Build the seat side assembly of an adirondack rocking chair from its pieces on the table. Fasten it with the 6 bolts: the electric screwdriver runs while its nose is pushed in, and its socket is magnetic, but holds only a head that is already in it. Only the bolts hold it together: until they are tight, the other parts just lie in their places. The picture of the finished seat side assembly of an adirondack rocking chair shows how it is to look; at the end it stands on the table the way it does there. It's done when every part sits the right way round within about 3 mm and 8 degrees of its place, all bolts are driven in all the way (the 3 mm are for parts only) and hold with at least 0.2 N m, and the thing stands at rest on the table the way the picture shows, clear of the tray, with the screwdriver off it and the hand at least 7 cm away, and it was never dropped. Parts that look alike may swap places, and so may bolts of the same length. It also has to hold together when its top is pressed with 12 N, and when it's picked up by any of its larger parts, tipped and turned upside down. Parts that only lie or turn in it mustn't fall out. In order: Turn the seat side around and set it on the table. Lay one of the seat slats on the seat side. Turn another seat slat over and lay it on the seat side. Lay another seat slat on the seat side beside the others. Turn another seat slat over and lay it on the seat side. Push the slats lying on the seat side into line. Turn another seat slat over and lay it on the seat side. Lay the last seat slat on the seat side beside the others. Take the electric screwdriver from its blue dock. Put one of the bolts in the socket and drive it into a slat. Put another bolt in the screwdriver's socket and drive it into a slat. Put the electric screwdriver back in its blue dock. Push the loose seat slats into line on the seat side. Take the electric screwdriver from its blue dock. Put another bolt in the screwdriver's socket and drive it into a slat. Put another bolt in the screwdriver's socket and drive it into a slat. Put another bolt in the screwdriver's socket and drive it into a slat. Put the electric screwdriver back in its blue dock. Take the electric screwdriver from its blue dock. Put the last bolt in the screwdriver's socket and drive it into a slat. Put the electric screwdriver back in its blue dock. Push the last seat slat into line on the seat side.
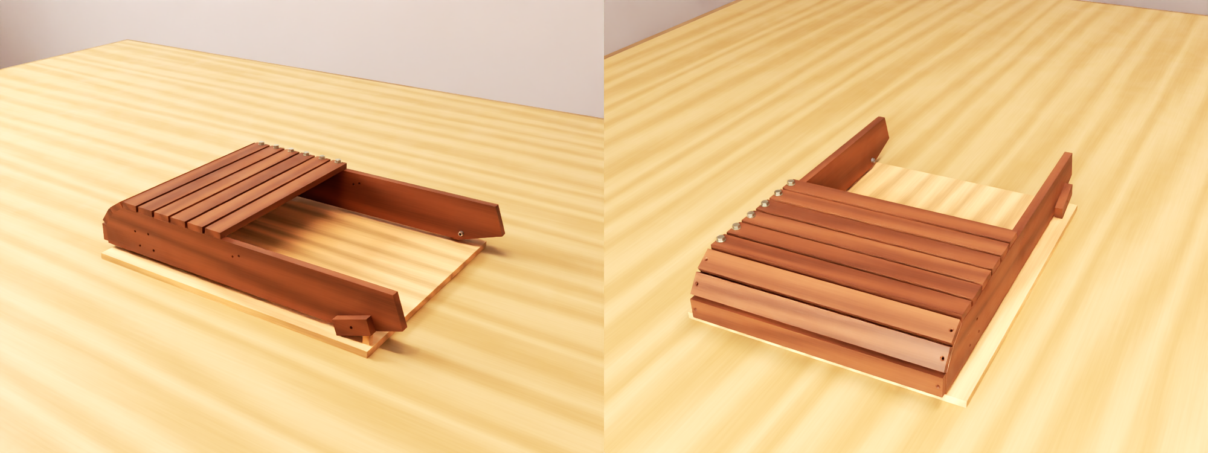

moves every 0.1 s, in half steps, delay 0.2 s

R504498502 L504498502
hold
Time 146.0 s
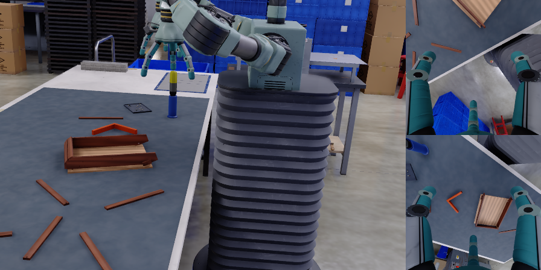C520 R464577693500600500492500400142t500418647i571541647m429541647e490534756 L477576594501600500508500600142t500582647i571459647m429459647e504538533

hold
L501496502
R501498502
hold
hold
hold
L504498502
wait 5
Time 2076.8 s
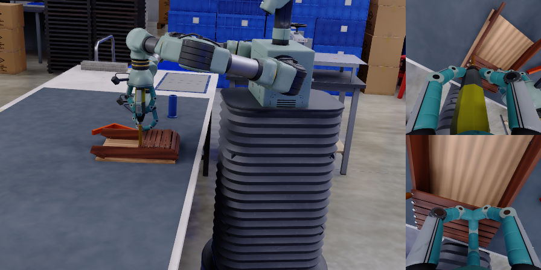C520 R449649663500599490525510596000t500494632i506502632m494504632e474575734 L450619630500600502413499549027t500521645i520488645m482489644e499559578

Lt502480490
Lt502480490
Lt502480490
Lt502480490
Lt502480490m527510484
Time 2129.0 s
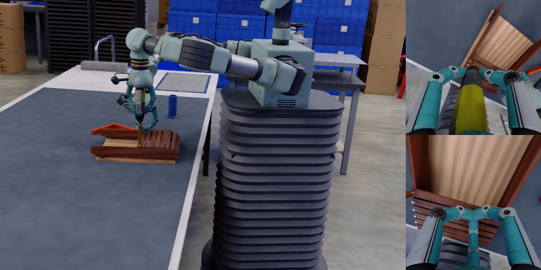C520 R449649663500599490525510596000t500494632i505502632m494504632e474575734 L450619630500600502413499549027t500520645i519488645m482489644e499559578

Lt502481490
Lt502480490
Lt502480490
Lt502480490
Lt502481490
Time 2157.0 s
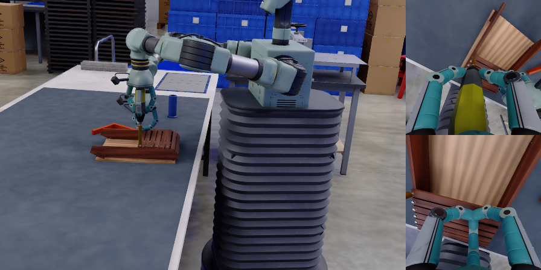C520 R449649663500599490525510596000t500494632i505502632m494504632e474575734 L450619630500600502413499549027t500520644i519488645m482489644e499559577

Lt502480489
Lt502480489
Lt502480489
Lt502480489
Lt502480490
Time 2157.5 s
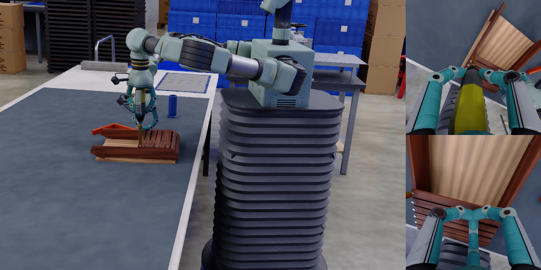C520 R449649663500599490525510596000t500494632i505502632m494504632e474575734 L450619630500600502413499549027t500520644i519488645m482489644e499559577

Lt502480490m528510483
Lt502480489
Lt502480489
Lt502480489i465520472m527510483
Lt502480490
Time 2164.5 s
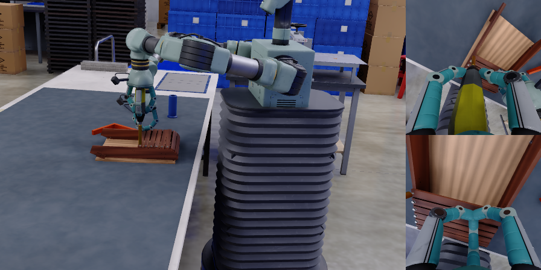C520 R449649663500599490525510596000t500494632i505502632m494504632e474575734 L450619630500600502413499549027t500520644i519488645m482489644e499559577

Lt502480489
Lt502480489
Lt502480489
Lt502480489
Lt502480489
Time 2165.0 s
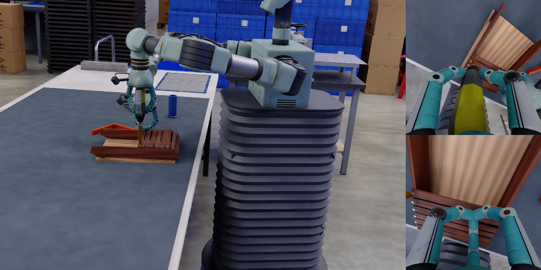C520 R449649663500599490525510596000t500494632i505502632m494504632e474575734 L450619630500600502413499549027t500520644i519488645m482489644e499559577

Lt502480489
Lt502480489
Lt502480489
Lt502480489
Lt502480489
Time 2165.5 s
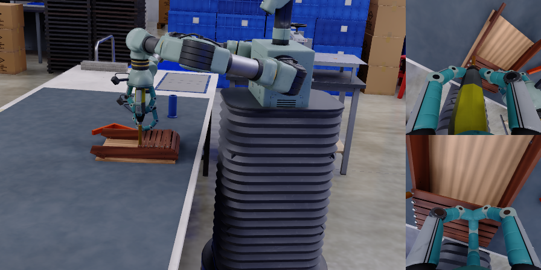C520 R449649663500599490525510596000t500494632i505502632m494504632e474575734 L450619630500600502413499549027t500520644i519488645m482489644e499559577

Lt502480489
Lt502480489
Lt502480489
Lt502480489
Lt502480489
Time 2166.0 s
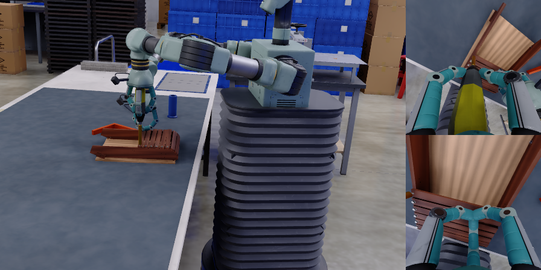C520 R449649663500599490525510596000t500494632i505502632m494504632e474575734 L450619630500600502413499549027t500520644i519488645m482489644e499559577

Lt502480489
Lt502480489
Lt502480489
Lt502480489
Lt502480489
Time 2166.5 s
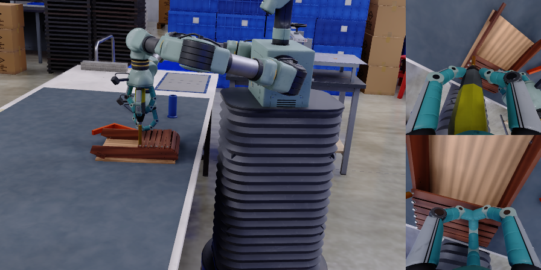C520 R449649663500599490525510596000t500494632i505502632m494504632e474575734 L450619630500600502413499549027t500520644i519488645m482489644e499559577

Lt502480489
Lt502480489
Lt502480489
Lt502480489
Lt502480489
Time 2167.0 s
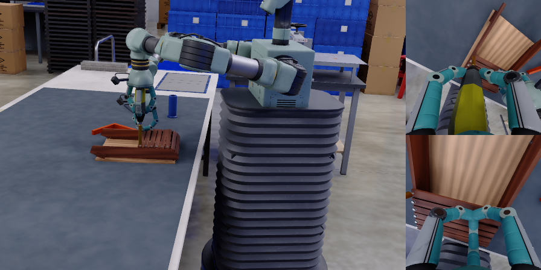C520 R449649663500599490525510596000t500494632i505502632m494504632e474575734 L450619630500600502413499549027t500520644i519488645m482489644e499559577

Lt502480489m527511483
Lt502480489
Lt502480489
Lt502480490
Lt502480490
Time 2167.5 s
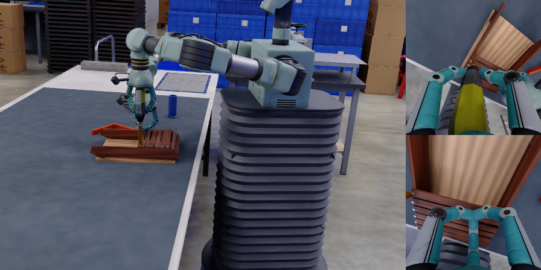C520 R449649663500599490525510596000t500494632i505502632m494504632e474575734 L450619630500600502413499549027t500520644i519488645m482489644e499559577

Lt502480489
Lt502480489
Lt502480489
Lt502480489
Lt502480489
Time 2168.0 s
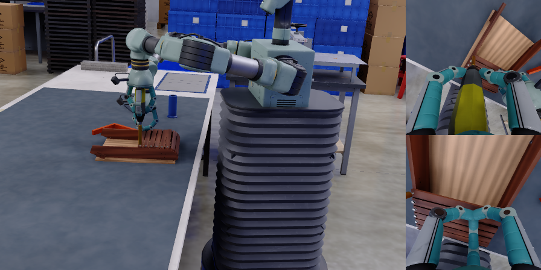C520 R449649663500599490525510596000t500494632i505502632m494504632e474575734 L450619630500600502413499549027t500520644i519488645m482489644e499559577

Lt502480490
Lt502480490
Lt502480489
Lt502480489
Lt502480489
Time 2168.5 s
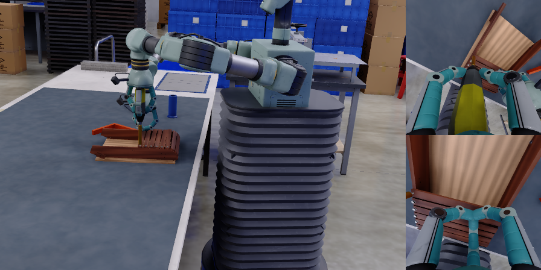C520 R449649663500599490525510596000t500494632i505502632m494504632e474575734 L450619630500600502413499549027t500520645i519488645m482489644e499559577

Lt502480489
Lt502480489
Lt502480490
Lt502480490
Lt502480489
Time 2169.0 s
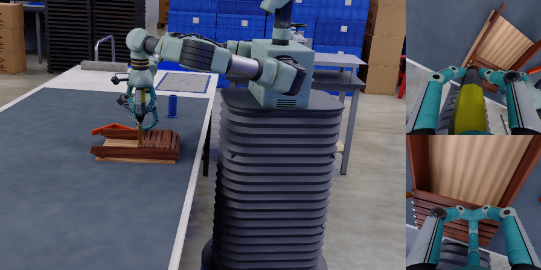C520 R449649663500599490525510596000t500494632i505502632m494504632e474575734 L450619630500600502413499549027t500520644i519488645m482489644e499559577

Lt502480489
Lt502480489
Lt502480489
Lt502480489
Lt502480489
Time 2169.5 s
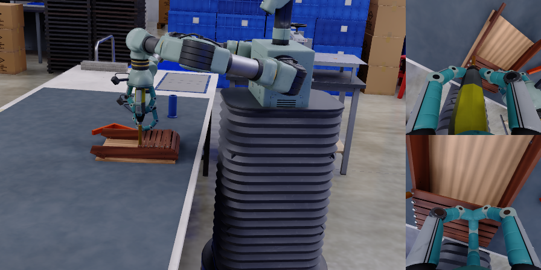C520 R449649663500599490525510596000t500494632i505502632m494504632e474575734 L450619630500600502413499549027t500520644i519488645m482489644e499559577

Lt502480490
Lt502480490
Lt502480489
Lt502480489
Lt502480489
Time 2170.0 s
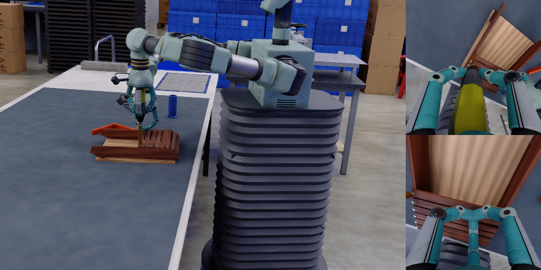C520 R449649663500599490525510596000t500494632i505502632m494504632e474575734 L450619630500600502413499549027t500520645i519488645m482489644e499559577

Lt502480489
Lt502480489
Lt502480489i464520471
Lt502480490
Lt502480490
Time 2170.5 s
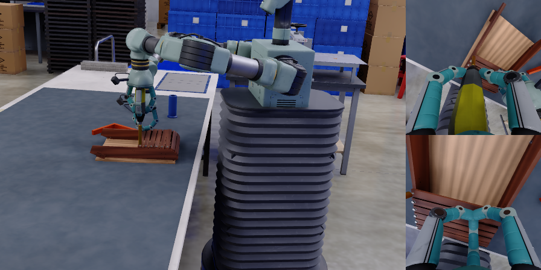C520 R449649663500599490525510596000t500494632i505502632m494504632e474575734 L450619630500600502413499549027t500520644i519488645m482489644e499559577

Lt502480490
Lt502480489
Lt502480489i465521471
Lt502480489
Lt502480490
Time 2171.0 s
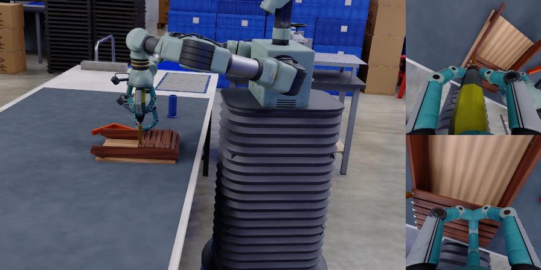C520 R449649663500599490525510596000t500494632i505502632m494504632e474575734 L450619630500600502413499549027t500520644i519488645m482489644e499559577

Lt502480490
Lt502480489
Lt502480489
Lt502480489
Lt502480489
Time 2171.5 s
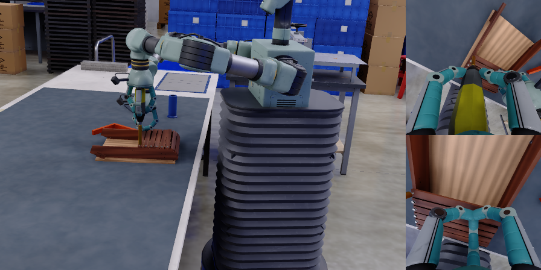C520 R449649663500599490525510596000t500494632i505502632m494504632e474575734 L450619630500600502413499549027t500520644i519488645m482489644e499559577

Lt502480490
Lt502480490
Lt502480490
Lt502480489
Lt502480489m527510483
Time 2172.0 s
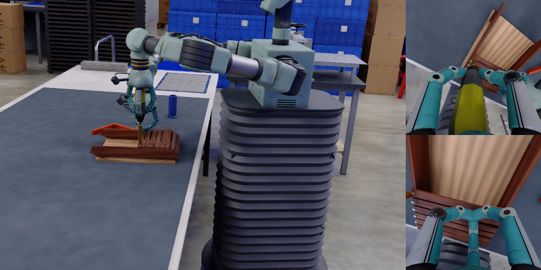C520 R449649663500599490525510596000t500494632i505502632m494504632e474575734 L450619630500600502413499549027t500520645i519488645m482489644e499559577

Lt502480490
Lt502480489
Lt502480489
Lt502480490
Lt502480489
